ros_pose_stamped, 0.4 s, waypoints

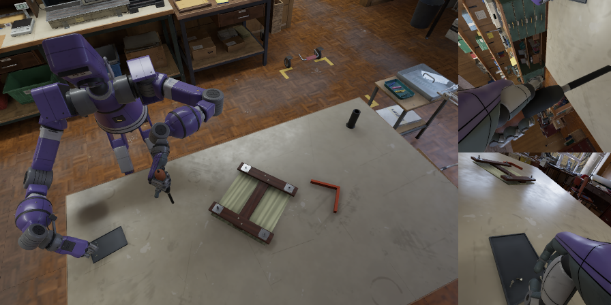R 565 -248 35, -16 10 -98, 61 79 -2, 4, tips 18 33 106, 18 61 108, 6 44 74, -10 40 66. L 623 153 311, 85 40 -33, -40 91 9, 0, tips 65 -96 79, 21 -30 71, 5 -26 64, -11 -25 57. Base. Camera 1136 202 1119, -58 19 -79, 37 93 -5
right_pose: {position: {x: 0.5650, y: -0.2479, z: 0.0348}, orientation: {x: -0.323, y: -0.942, z: -0.024, w: 0.092}}
right_gripper: {position: 0.0043}
right_thumb: {thumb_x: 0.0176, thumb_y: 0.0332, thumb_z: 0.1062}
right_index: {index_x: 0.0180, index_y: 0.0613, index_z: 0.1079}
right_middle: {middle_x: 0.0064, middle_y: 0.0437, middle_z: 0.0739}
right_ring: {ring_x: -0.0099, ring_y: 0.0400, ring_z: 0.0658}
left_pose: {position: {x: 0.6227, y: 0.1531, z: 0.3113}, orientation: {x: -0.141, y: 0.804, z: 0.151, w: 0.558}}
left_gripper: {position: 0.0000}
left_thumb: {thumb_x: 0.0650, thumb_y: -0.0957, thumb_z: 0.0790}
left_index: {index_x: 0.0214, index_y: -0.0295, index_z: 0.0715}
left_middle: {middle_x: 0.0054, middle_y: -0.0255, middle_z: 0.0641}
left_ring: {ring_x: -0.0111, ring_y: -0.0253, ring_z: 0.0569}
base: {forward: 0.0000, left: 0.0000, turn_left: 0.000}

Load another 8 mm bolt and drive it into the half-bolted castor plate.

right_pose: {position: {x: 0.5649, y: -0.2481, z: 0.0342}, orientation: {x: -0.327, y: -0.940, z: -0.024, w: 0.090}}
right_gripper: {position: 0.0042}
right_thumb: {thumb_x: 0.0176, thumb_y: 0.0331, thumb_z: 0.1063}
right_index: {index_x: 0.0180, index_y: 0.0611, index_z: 0.1078}
right_middle: {middle_x: 0.0063, middle_y: 0.0437, middle_z: 0.0736}
right_ring: {ring_x: -0.0100, ring_y: 0.0406, ring_z: 0.0651}
left_pose: {position: {x: 0.6309, y: 0.1304, z: 0.3133}, orientation: {x: -0.126, y: 0.808, z: 0.139, w: 0.558}}
left_thumb: {thumb_x: 0.0643, thumb_y: -0.0963, thumb_z: 0.0798}
left_index: {index_x: 0.0214, index_y: -0.0296, index_z: 0.0686}
left_middle: {middle_x: 0.0049, middle_y: -0.0298, middle_z: 0.0613}
left_ring: {ring_x: -0.0108, ring_y: -0.0280, ring_z: 0.0541}
base: {forward: 0.0000, left: -0.0002, turn_left: 0.000}
